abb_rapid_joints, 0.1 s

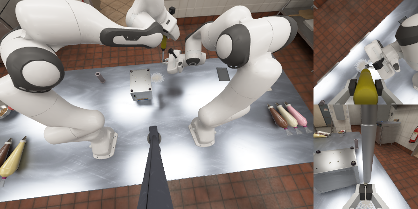R joints 11 9 -1 143 105 65 29, 523 -130 205, 24 93 -27, 97 -25 0, 2. L joints -15 13 64 107 -19 41 13, 530 -122 420, 33 -33 -89, -71 -71 0, 32. Camera -102 -6 889, 39 -4 -92, -11 -99 0
T_ROB_R: MoveAbsJ [11.1,8.7,-1.2,143.1,104.7,65.0,28.6], vmax, fine, tool0;
T_ROB_R: g_MoveTo 1.6;
T_ROB_L: MoveAbsJ [-14.7,13.0,64.5,106.8,-19.2,41.1,12.9], vmax, fine, tool0;
T_ROB_L: g_MoveTo 32.3;

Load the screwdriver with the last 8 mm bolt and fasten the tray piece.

T_ROB_R: MoveAbsJ [11.3,8.6,-1.1,142.6,104.7,64.8,29.1], vmax, fine, tool0;
T_ROB_R: g_MoveTo 0.0;
T_ROB_L: MoveAbsJ [-14.8,12.9,64.6,106.8,-19.1,41.2,12.8], vmax, fine, tool0;
T_ROB_L: g_MoveTo 0.0;
